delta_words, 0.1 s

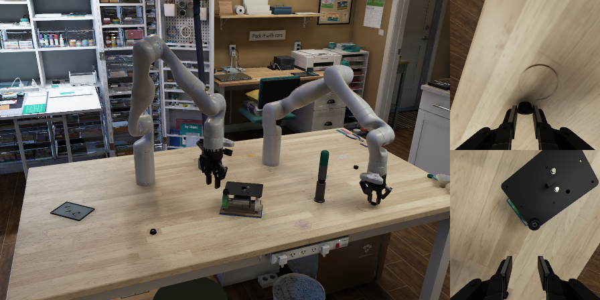R -38 725 1394, 0 100 -1, 71 0 -71, 41. L 649 853 1494, 14 98 17, -78 0 62, 25. Camera 891, 0 39 92, 100 -1 0

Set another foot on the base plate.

R left 44 down 18 near 22 cw 5 L right 4 up 2 away 4 tipnear 11 tipleft 9 close 25
